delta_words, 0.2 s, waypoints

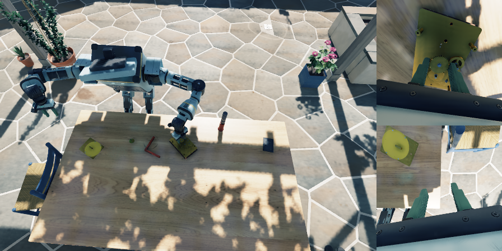R -918 1150 751, 0 99 -13, -99 -3 -17, 47. L -46 1348 659, 8 99 -9, 73 0 69, 39. Base. Camera 2187, 0 86 50, 100 0 0

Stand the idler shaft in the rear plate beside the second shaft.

R right 0 L down 3 tipaway 0 close 10 B500500500
